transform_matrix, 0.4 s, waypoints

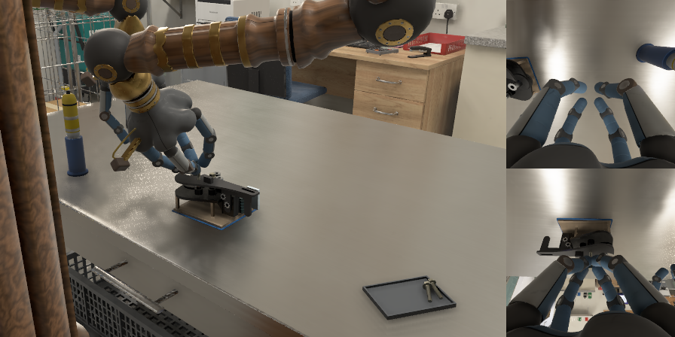R 527 -120 110, 52 -29 -81, 84 36 41, 6, tips 0 -9 179, 11 2 180, 1 17 178, -18 -1 178. L 676 44 107, 0 0 -100, -23 97 0, 29, tips 0 24 179, 24 0 179, 0 -24 179, -23 1 179. Base. Camera -404 -375 488, 92 14 -37, 15 -99 1
right matrix: -0.177 0.838 0.516 0.527 0.885 0.365 -0.290 -0.120 -0.431 0.405 -0.806 0.110; gripper: 0.006; thumb: 0.000 -0.009 0.179; index: 0.011 0.002 0.180; middle: 0.001 0.017 0.178; ring: -0.018 -0.001 0.178
left matrix: -0.973 -0.231 -0.002 0.676 -0.231 0.973 0.001 0.044 0.002 0.002 -1.000 0.107; gripper: 0.029; thumb: 0.000 0.024 0.179; index: 0.024 0.000 0.179; middle: 0.000 -0.024 0.179; ring: -0.023 0.001 0.179
base: 0.000 0.000 0.000

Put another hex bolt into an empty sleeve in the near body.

right matrix: -0.177 0.838 0.516 0.527 0.885 0.365 -0.290 -0.121 -0.431 0.405 -0.806 0.109; gripper: 0.000; thumb: 0.000 -0.007 0.178; index: 0.007 0.000 0.177; middle: 0.000 0.015 0.177; ring: -0.017 0.000 0.178
left matrix: -0.973 -0.231 -0.002 0.676 -0.231 0.973 0.002 0.044 0.002 0.002 -1.000 0.108; gripper: 0.028; ring: -0.024 0.000 0.179
